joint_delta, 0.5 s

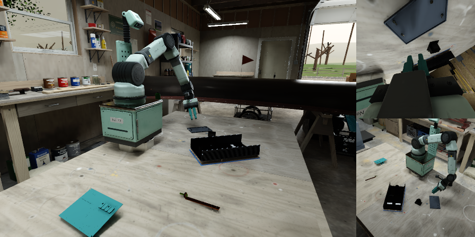R joints -89 57 -16 100 -21 47 -18, 199 355 96, 40 -42 -82, 88 44 21, 16. Camera 613 -800 418, -40 88 -26, 91 42 1

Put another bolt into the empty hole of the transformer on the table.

R474662549265487747406499
